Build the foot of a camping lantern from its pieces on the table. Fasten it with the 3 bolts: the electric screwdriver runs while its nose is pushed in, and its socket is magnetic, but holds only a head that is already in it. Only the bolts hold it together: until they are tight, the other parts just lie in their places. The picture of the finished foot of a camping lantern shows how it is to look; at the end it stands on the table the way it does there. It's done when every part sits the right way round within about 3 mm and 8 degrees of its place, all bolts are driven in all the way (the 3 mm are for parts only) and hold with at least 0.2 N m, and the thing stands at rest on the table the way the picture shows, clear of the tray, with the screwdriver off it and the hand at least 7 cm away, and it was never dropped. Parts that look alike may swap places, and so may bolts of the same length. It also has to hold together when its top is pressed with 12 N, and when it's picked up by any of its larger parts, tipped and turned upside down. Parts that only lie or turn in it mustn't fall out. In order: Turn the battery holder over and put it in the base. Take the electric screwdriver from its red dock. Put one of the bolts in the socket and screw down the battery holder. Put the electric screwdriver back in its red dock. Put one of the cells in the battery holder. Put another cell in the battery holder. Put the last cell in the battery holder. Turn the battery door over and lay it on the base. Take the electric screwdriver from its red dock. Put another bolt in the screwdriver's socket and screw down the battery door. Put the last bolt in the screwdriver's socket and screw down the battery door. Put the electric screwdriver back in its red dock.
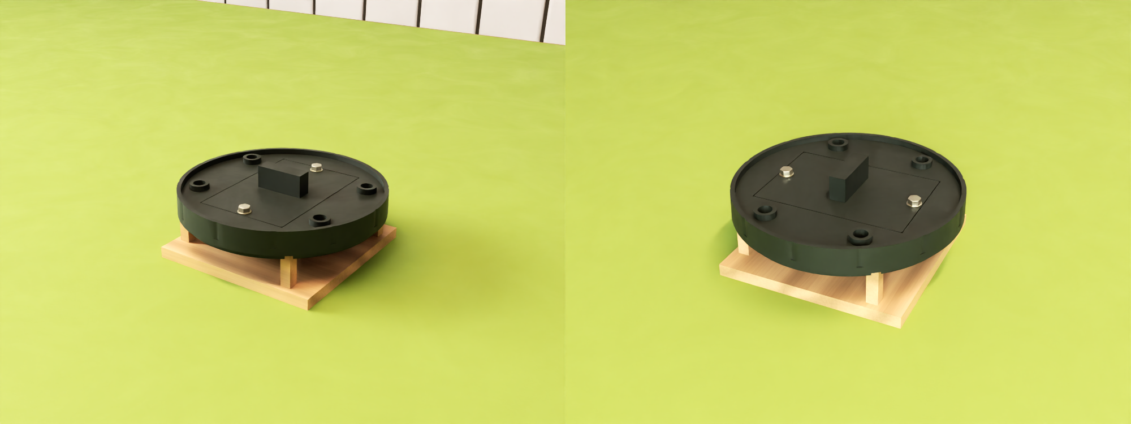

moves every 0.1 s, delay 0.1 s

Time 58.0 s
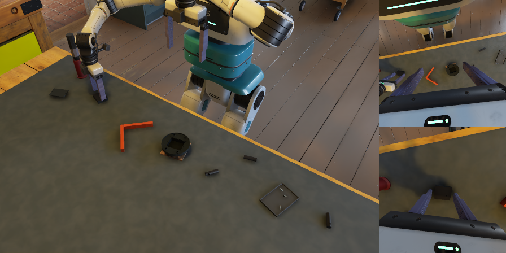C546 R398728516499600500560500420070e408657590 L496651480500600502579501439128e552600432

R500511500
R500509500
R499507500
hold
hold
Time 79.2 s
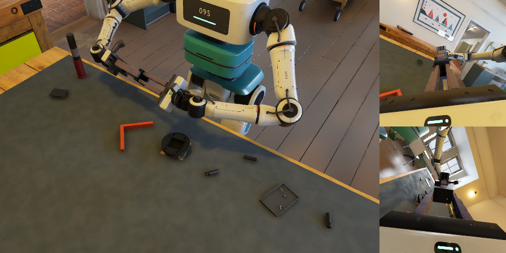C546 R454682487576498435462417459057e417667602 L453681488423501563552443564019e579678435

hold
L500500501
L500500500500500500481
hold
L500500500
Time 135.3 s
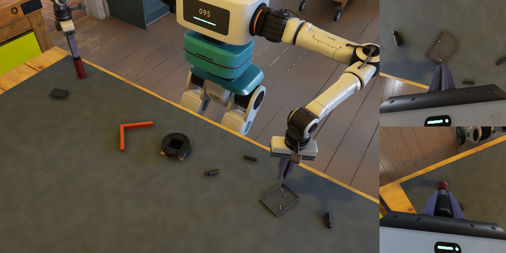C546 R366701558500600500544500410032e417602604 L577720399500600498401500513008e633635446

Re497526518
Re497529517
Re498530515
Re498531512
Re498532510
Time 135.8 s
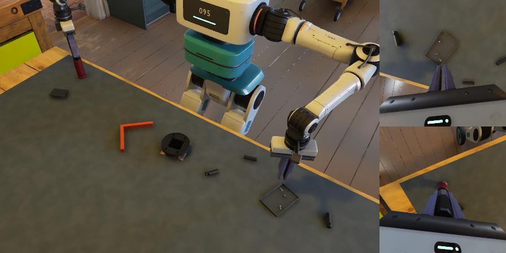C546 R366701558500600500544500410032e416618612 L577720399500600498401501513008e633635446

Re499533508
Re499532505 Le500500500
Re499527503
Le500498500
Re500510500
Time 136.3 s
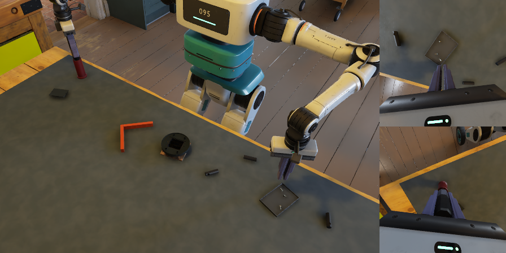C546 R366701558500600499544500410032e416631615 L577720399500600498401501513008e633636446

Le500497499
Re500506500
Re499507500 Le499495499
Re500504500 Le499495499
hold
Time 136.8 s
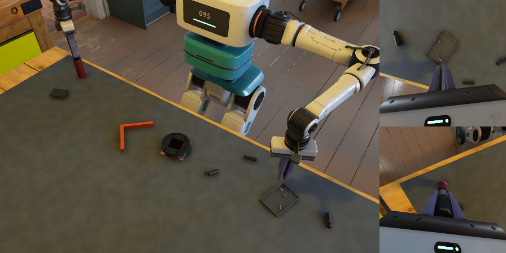C546 R366701558500600499544500410032e416634615 L577720399500600498401501513008e633636446

hold
hold
hold
hold
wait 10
R500494500 L500500498500503500500
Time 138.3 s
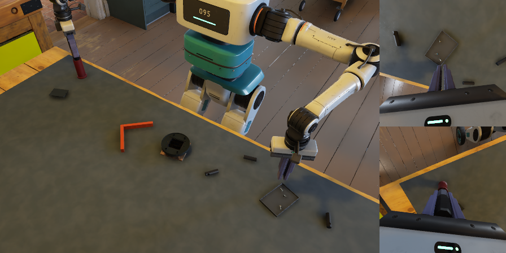C546 R366701558500600500544500410032e416634615 L577720399500600498401501513008e633635446

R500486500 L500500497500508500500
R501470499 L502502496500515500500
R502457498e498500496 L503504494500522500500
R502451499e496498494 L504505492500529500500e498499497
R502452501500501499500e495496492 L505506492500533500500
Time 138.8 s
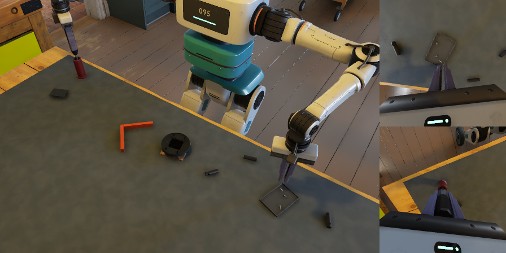C546 R367689558500600499544500410032e415633615 L577720397500600498406501534008e632634445

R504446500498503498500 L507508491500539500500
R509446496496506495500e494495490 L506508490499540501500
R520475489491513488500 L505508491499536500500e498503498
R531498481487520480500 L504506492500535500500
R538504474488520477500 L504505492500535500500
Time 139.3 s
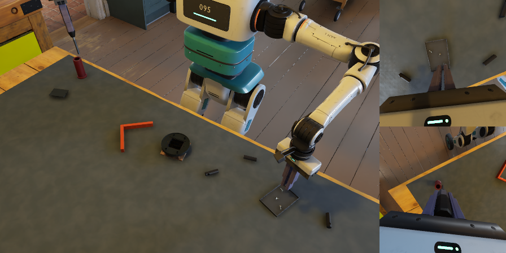C546 R372669556509599491533489406032e413632611 L580724392499600498446501584008e630633443

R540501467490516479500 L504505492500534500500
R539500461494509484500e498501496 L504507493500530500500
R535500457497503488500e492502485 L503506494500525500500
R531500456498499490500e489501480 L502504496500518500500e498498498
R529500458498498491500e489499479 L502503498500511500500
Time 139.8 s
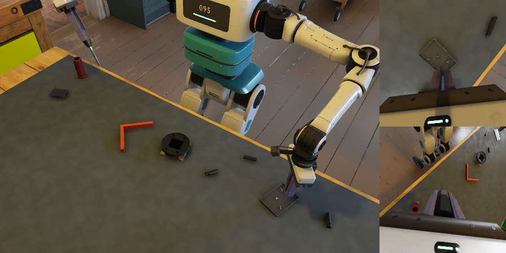C546 R394671535539588472502468405032e412633609 L582727388498600500506500600008e628633441

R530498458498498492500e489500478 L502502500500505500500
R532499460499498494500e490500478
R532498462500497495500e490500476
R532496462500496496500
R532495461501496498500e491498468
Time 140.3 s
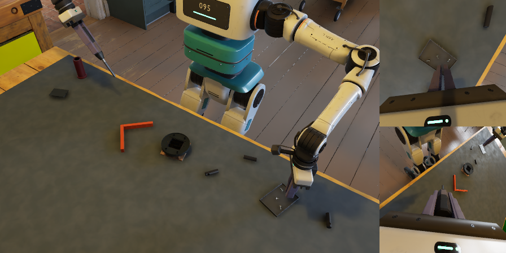C546 R408671514550582473502467406032e407633598 L582728388498600500513501599008e628634441

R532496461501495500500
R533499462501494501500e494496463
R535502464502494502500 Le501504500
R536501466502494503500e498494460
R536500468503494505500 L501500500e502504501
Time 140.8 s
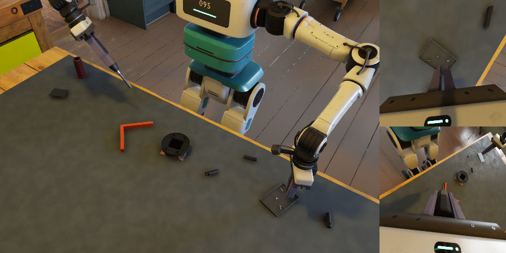C546 R429671491552584482514471405032e402632572 L582728388498600500513500599008e628633441

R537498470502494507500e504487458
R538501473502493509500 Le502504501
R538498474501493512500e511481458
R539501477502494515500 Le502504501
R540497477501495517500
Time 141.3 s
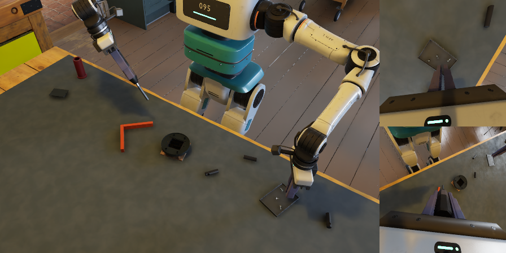C546 R449671475537593493530481407032e407623547 L582728387498600500513501599008e628635441

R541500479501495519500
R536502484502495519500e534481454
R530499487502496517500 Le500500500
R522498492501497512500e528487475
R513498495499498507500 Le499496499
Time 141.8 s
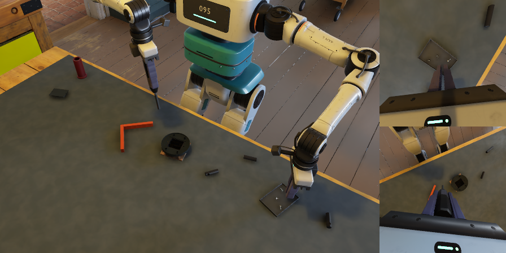C546 R469671465504600499543498410032e422611523 L582727387498600500513501599008e628635441

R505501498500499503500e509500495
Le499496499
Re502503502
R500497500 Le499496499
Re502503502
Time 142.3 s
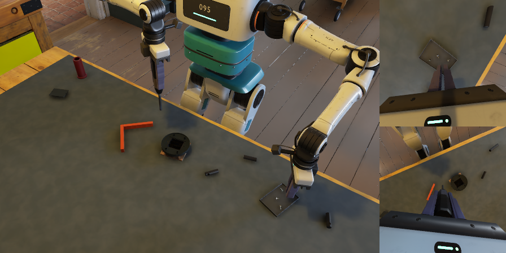C546 R471672464500600499544499410032e424610522 L582728388498600500513500599008e628635441

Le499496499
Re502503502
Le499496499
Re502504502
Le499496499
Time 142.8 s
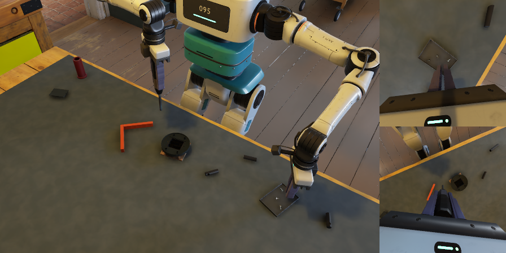C546 R472671464500600499544499410032e424610522 L582727387498600500513501599008e628635441

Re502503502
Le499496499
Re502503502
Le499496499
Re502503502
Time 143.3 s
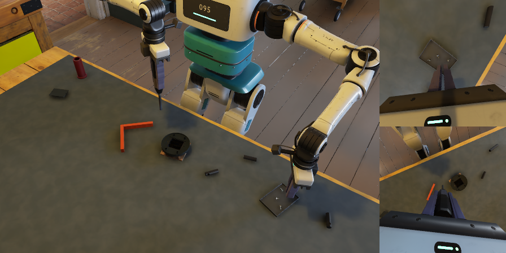C546 R471671464500600499544499410032e424610522 L582728388498600500513500599008e628635441

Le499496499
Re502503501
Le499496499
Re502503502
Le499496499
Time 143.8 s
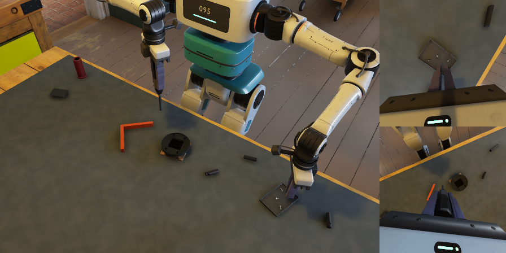C546 R472671464500600499544499410032e424610522 L582727387498600500513501599008e628635441

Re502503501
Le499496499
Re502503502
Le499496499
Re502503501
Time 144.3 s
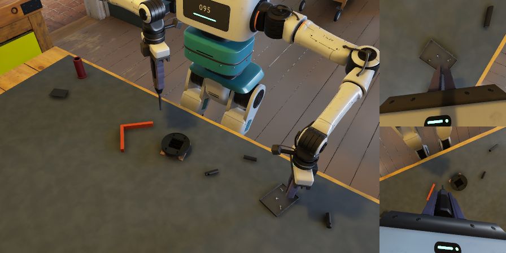C546 R471671464500600499544499410032e424610522 L582728387498600500513500599008e628635441

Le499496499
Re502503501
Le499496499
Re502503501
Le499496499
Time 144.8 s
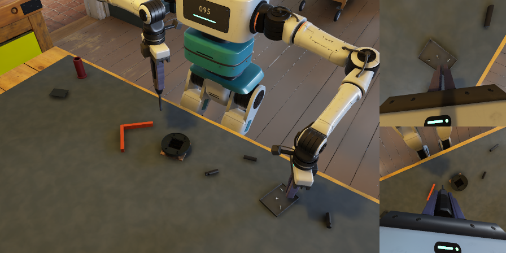C546 R472671464500600499544499410032e424610522 L582727387498600500513501599008e628635441

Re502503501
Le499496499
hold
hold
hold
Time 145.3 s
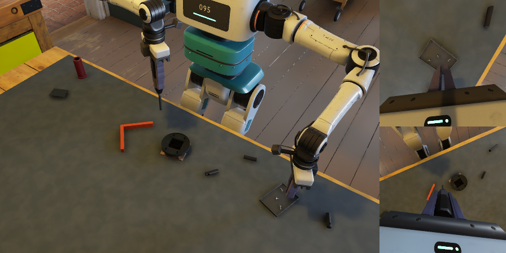C546 R472671464500600499544499410032e424610522 L582728387498600500513501599008e628634441

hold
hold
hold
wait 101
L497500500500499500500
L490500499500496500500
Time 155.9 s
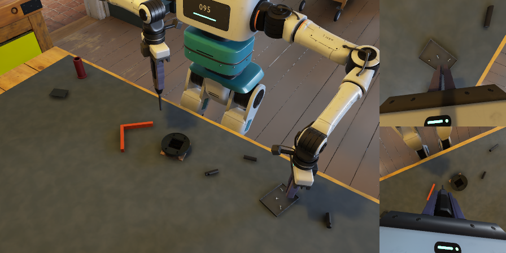C546 R472671464500600499544499410032e424609522 L582728387498600500512501599008e628634441

L486500498500494500500
L486500496500494499500
L490500496500495499500
hold
hold
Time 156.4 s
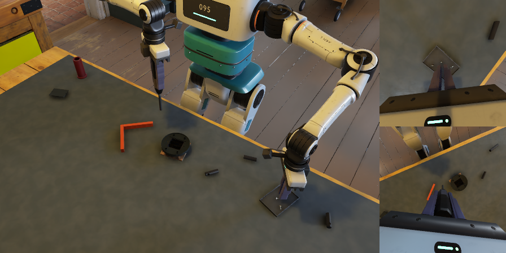C546 R471671464500600499544499410032e424609522 L576728386499600500503500600008e624635438

hold
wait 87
L499501500500499501500
L499503500499497501500
L500504499499495500500
L500505499500495500500
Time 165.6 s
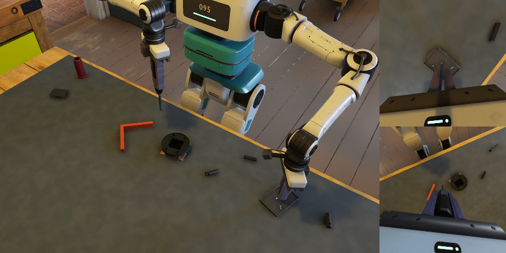C546 R472671464500600499544499410032e424610522 L576729386498600499500501600008e624635438

L499505499500496501500
hold
hold
hold
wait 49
L501502500500501499500
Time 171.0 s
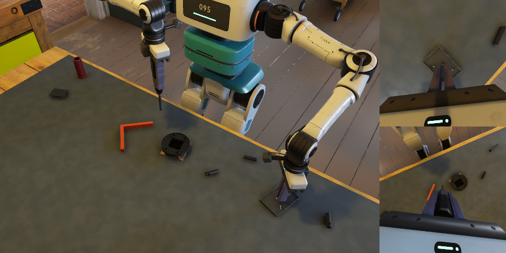C546 R472671464500600499544499410032e424609522 L576730386497600499496501600008e624636437

L501505501500502499500
L500506501500502500500
L500506500500502500500
hold
hold
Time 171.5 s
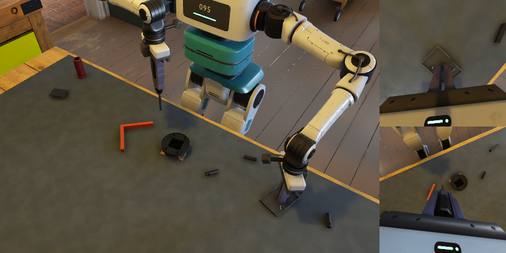C546 R472671464500600499544499410032e424609522 L576732386498600499499501600008e623636437

hold
hold
hold
L500502500500500500492
hold
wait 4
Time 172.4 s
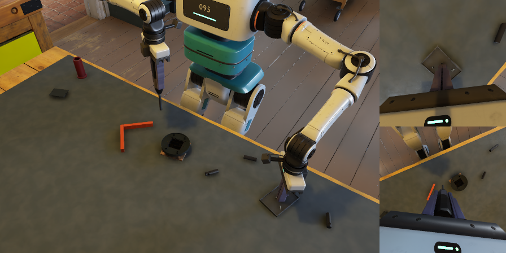C546 R472671464500600499544499410032e424610522 L576732386498600499499501600002e623636437

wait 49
R501499500 L500501499
R504498499 L500495499
R509497498500499500500 L500488500
R517494497500497500500 L497477503501501501500
R525491495500496500500 L491471507503503502500
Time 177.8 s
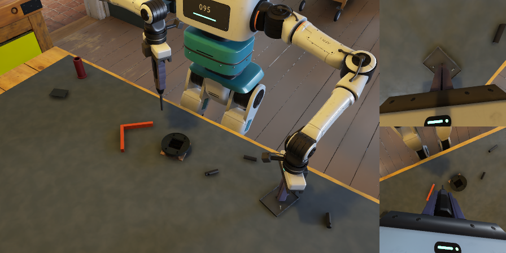C546 R474670463500600499545500411032e427609519 L576729386498600499499501600002e624635438

R532488494500496500500 L480476518508507505500
R536488495500496500500 L470485528512511509500
R538489494500496500500 L463490533514513512500
R536492495500496499500 L461493536515514513500
R526501497500496499500 L461494537514514514500
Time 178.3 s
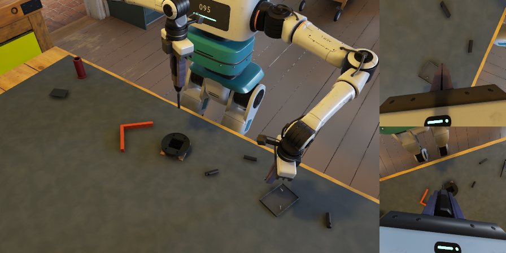C546 R493665460500600500552500414032e440605510 L561718399485597519518484597002e622635436

R514508498 L461494538513513515500
R506510499 L461493539513513516500e490503493
R502509500 L462493539513513517500
L463494537512512518500
L463495537512511518500
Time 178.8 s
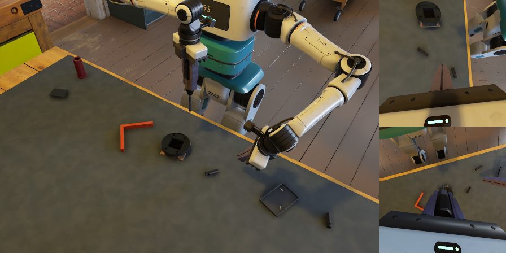C546 R499669459500600500554500416032e442607508 L540715421467581548549471582002e616638433

L462493537511510519500
L462492537510509519500
L463491535510509520500
L464491533510508521500e484515494
L464492532509507521500
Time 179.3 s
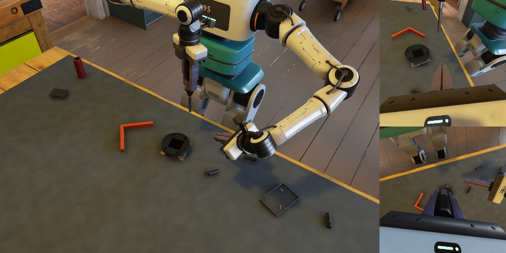C546 R499669459500600500554500416032e442607508 L521711440455557569571477566002e610645430

R500499500 L465492532509506521500
L467492530508504519500
L471494526506503516500
L480495519504502512500
L488496512503501507500
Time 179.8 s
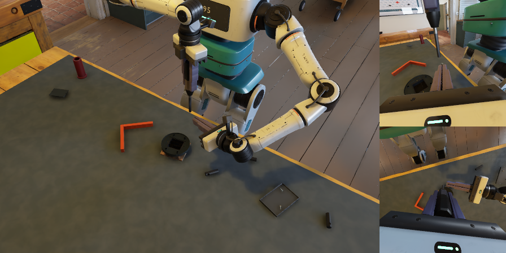C546 R499669459500600500554500416032e442608508 L502707458448525582584497555002e599658429

L495498505501500503500
L499499501
L501500500500500500500
hold
hold
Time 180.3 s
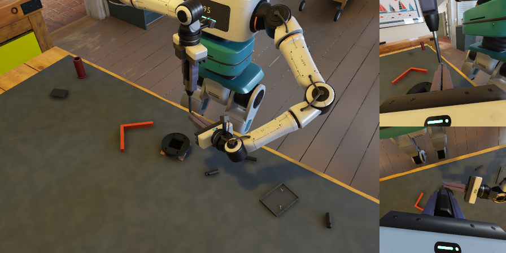C546 R499669459500600500554500416032e442608508 L500706460447521582584500554002e599659429

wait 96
R500501501
R501503502
R501503503499500501500
R501501503
R501500501500500500500
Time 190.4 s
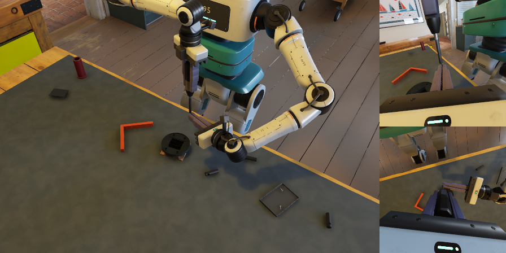C546 R499671460499600499554499416032e442608508 L500706460447521582584500554002e599659429

hold
hold
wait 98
R501500500
R501501500
hold
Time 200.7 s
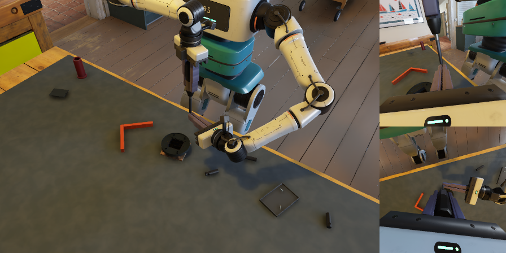C546 R500671460500600499554500416032e442608508 L500706460447521582584500554002e599659429

R501500500
R501500501
hold
R499500502
R498500501
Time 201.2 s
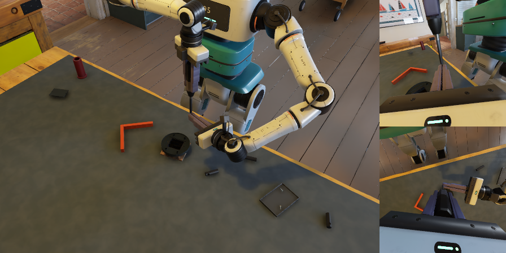C546 R500671460500600499554499416032e442608508 L500706460447521582584500554002e599659429

R498500500
R499500499 L500499500501500501500
R499500498 L500499500
R501500498
R502499499
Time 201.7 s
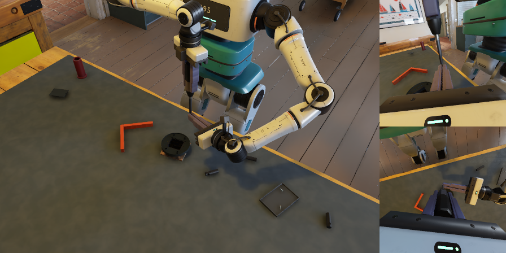C546 R499671460500600500554500416032e442609508 L500706460447521582584500555002e598659429

R502499500
R501500501
R500500501
R499500501500502499500
R499500500500515500500e499495501
